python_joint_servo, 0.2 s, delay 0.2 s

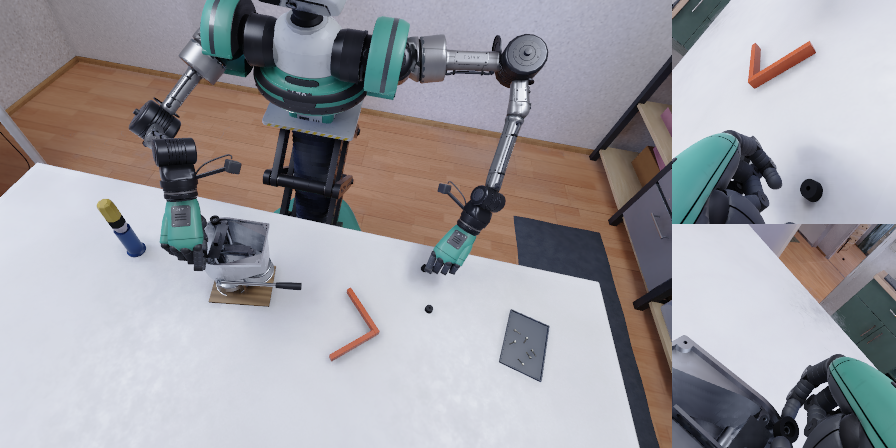R joints 62 28 -43 99 41 -83 26, 592 -76 194, 4 2 -100, 94 34 5, 6, tips 18 31 107, 19 61 108, 6 45 63, -10 43 56, -22 42 51. L joints 47 105 -75 111 126 -22 -53, 374 441 28, 0 0 -100, -87 50 0, 18, tips 17 -24 107, 17 -70 108, 6 -44 74, -10 -40 66, -21 -39 60. Torso joints 225. Base. Camera 925 245 851, -60 -9 -80, -22 97 5
right.servo_j([1.080, 0.484, -0.747, 1.731, 0.708, -1.451, 0.457])
right.gripper.move(0.006)
right.move_thumb(0.018, 0.031, 0.107)
right.move_index(0.019, 0.061, 0.108)
right.move_middle(0.006, 0.045, 0.063)
right.move_ring(-0.010, 0.043, 0.056)
right.move_little(-0.022, 0.042, 0.051)
left.servo_j([0.815, 1.827, -1.309, 1.929, 2.199, -0.384, -0.924])
left.gripper.move(0.018)
left.move_thumb(0.017, -0.024, 0.107)
left.move_index(0.017, -0.070, 0.108)
left.move_middle(0.006, -0.044, 0.074)
left.move_ring(-0.010, -0.040, 0.066)
left.move_little(-0.021, -0.039, 0.060)
torso.move(0.225)
base.move(0.000, 0.000, 0.000)

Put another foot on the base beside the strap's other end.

right.servo_j([1.073, 0.485, -0.749, 1.728, 0.704, -1.441, 0.456])
right.gripper.move(0.000)
right.move_thumb(0.017, 0.035, 0.105)
right.move_index(0.019, 0.054, 0.104)
right.move_little(-0.021, 0.042, 0.051)
left.move_thumb(0.016, -0.023, 0.106)
left.move_index(0.017, -0.070, 0.107)
left.move_middle(0.007, -0.044, 0.073)
